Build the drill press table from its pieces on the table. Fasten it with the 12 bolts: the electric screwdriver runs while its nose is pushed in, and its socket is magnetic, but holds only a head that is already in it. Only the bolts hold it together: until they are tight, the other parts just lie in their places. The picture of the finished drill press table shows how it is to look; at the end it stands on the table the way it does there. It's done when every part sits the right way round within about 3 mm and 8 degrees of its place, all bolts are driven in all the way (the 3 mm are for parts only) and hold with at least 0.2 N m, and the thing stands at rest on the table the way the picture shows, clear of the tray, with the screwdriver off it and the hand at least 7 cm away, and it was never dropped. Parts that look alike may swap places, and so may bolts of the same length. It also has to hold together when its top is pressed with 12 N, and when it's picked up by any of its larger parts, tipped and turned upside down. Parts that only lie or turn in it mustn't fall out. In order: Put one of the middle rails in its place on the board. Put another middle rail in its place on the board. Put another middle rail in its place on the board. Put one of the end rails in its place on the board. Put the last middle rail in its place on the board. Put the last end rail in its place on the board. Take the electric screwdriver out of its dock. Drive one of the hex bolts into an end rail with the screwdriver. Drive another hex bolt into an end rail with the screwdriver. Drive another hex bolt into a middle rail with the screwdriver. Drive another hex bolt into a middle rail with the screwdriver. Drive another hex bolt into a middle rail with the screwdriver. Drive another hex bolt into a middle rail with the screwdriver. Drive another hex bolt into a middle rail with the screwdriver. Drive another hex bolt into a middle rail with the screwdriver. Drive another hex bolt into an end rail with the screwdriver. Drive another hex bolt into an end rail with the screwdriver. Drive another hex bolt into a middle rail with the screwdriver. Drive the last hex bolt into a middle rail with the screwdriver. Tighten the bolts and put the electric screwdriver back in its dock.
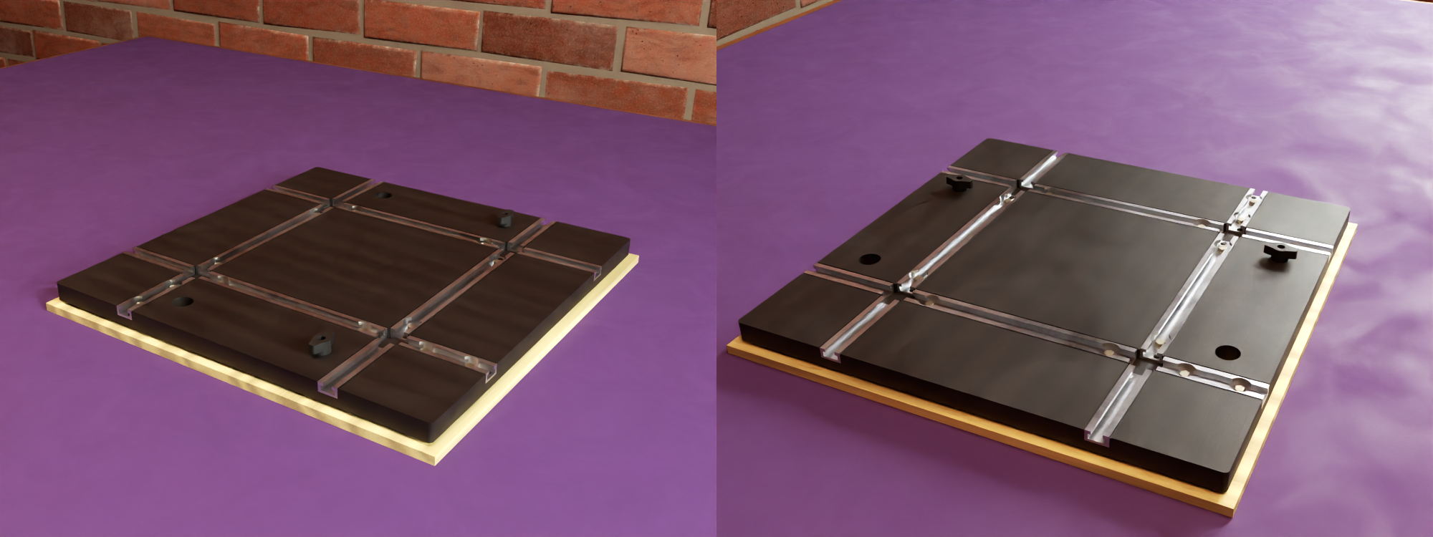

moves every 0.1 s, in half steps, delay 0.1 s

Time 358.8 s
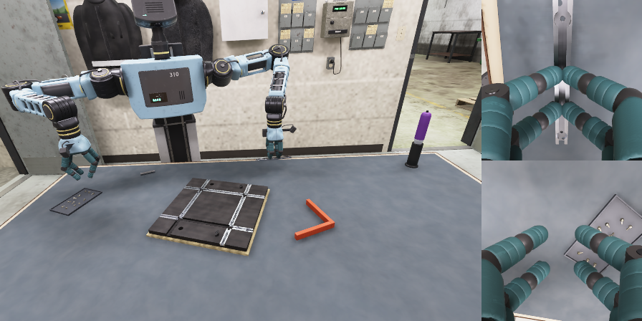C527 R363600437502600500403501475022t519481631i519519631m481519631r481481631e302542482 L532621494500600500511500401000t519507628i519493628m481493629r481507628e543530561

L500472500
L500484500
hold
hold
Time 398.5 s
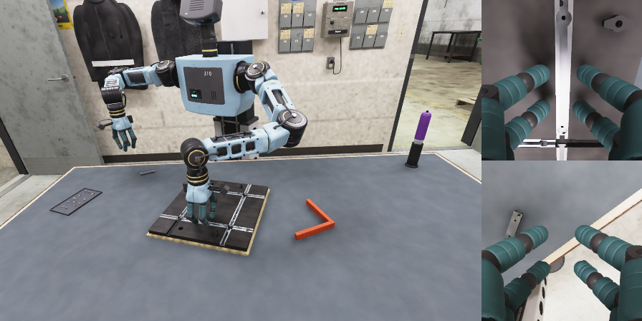C527 R373606504501600499426501568022t519481631i519519631m481519631r481481631e351546576 L467626403500600500472501404023t519521631i519482631m481480631r481519631e536568435

R582552478500544500500 L539444531500476500500t500498500m500501500
R580552480498544500500 L555440540500468500500
R573552483498540502500 L573440552502458500500
R564554485498534502500 L587440563502450500500
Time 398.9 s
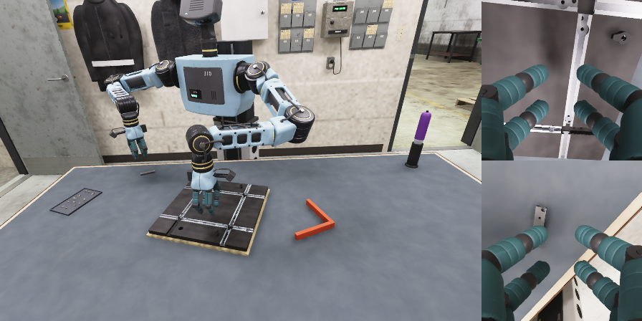C527 R387615500500600499446501584022t519481631i519519631m481519631r481481631e350554566 L472617407500600500483500401023t519520631i519481631m481480631r481520631e542565436

R550552488498526500500 L596444569502446500500
R534550493500518500500 L594448569502444498500
R517542495 L585454563504450499500
R506536499 L572460556504456499500
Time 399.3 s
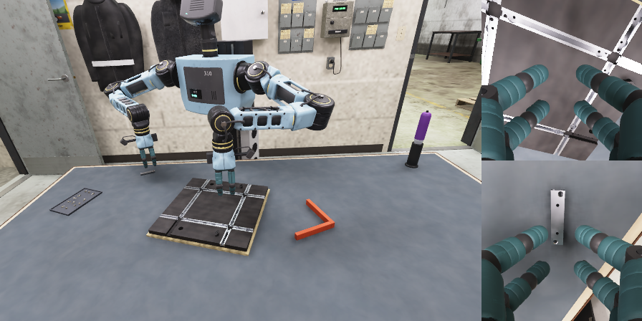C527 R396624498499600499461501592022t519481631i519519631m481519631r481481631e351561558 L487608417499600499513499401022t519520631i519481631m481481631r481520631e559557443

R502526500498502500500 L555470542502466498500
R500518500 L539478531502476498500
L523488519
hold
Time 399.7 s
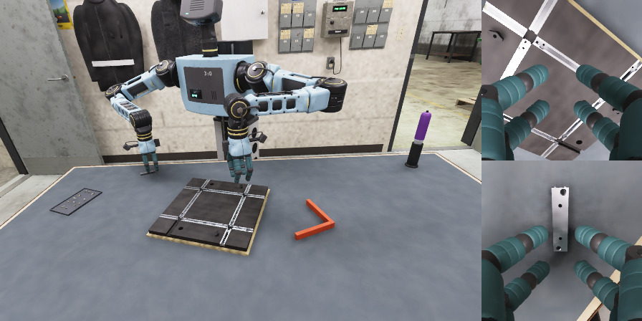C527 R397629497499600499463501593022t519481631i519519631m481519631r481481631e352563557 L497602425499600500534500406022t519520631i519481631m481481631r481520631e569547450

R500500502
hold
hold
hold
hold
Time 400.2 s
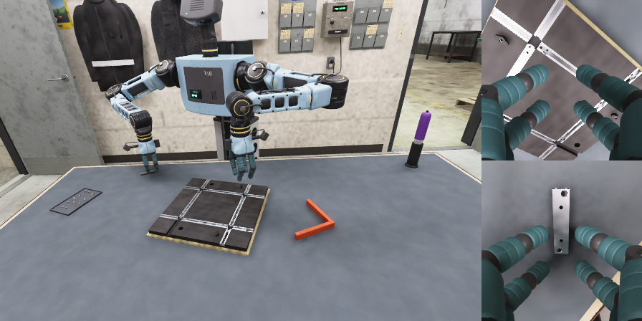C527 R397630497499600499463501593022t519481631i519519631m481519631r481481631e352564558 L498601426500600501536501407022t519520631i519481631m481481631r481520631e570545451

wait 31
R500502502
R498504500
R498506500
R498508500
R500508502
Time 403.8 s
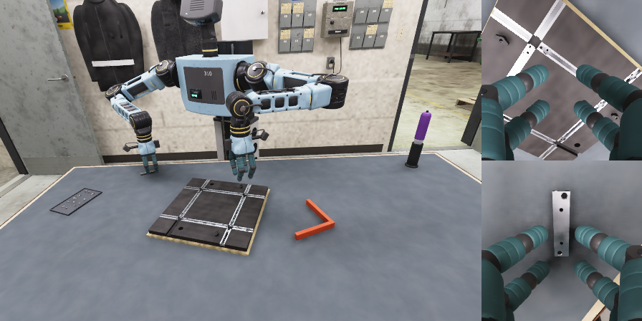C527 R396630497499600499463501593022t519481631i519519631m481519631r481481631e352564558 L498601426500600501536501407022t519520631i519481631m481481631r481520631e570545451

R502508502
R502508500
R500508500
R500508500
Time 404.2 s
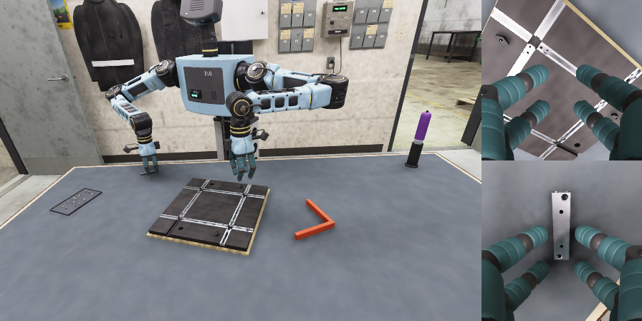C527 R396632497499600499463501593022t519481631i519519631m481519631r481481631e353564557 L498601426500600501536501407022t519520631i519481631m481481631r481520631e570545451

R500500502
Rt500499500
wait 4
Rt500501500i500499500m500499500r500501500
R500500500t500505500i500495500m500496500r500504500
R500498500
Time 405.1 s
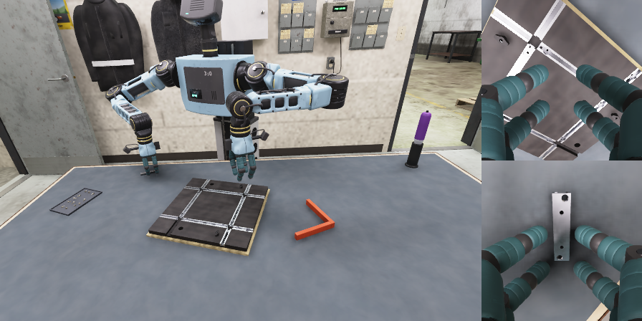C527 R396632497500600499463501593022t519481631i519519631m481519631r481481631e353564557 L498601426500600501536501407022t519520631i519481631m481481631r481520631e570545451

R502498500t500505500i500495500m500495500r500504500
Rt500505500i500495500m500495500r500504500
R504500503t500505500i500495500m500495500r500504500
R504500503t500501500i500501500m500495500r500504500
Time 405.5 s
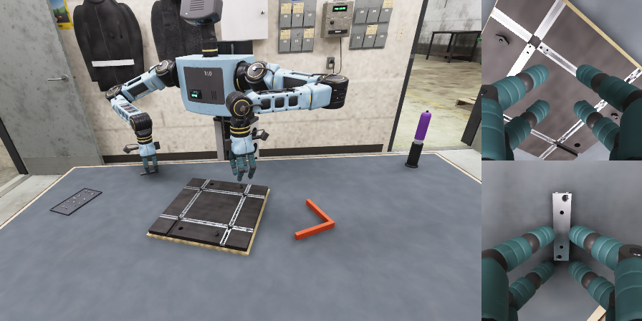C527 R396632497499600499463501593010t519487631i519513631m481513631r481486631e353564557 L498601426500600501536501407022t519520631i519481631m481481631r481520631e570545451

Rt500499500i500501500m500495500r500504500
Rm500495500r500504500
R502500502m500495500r500504500
Rm500496500r500504500
